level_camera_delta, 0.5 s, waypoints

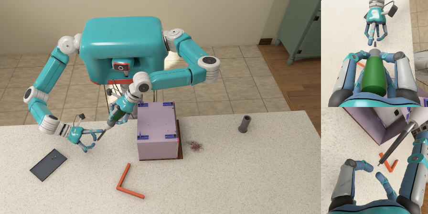R -309 980 624, 83 55 -8, -5 -7 -100, 12, tips 0 -13 111, 96 0 108, 0 13 111, -96 0 109. L -204 847 661, -59 77 -24, -63 -26 73, 28, tips 0 23 122, 21 0 123, 0 -18 122, -21 0 122. Base. Camera 1088, -1 76 65, 100 1 0

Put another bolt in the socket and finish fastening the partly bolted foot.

R480487501503502503492t500504500i500500500m500495500r500500500 L520484501501500499485t500475486i461496470m501538467r538496472
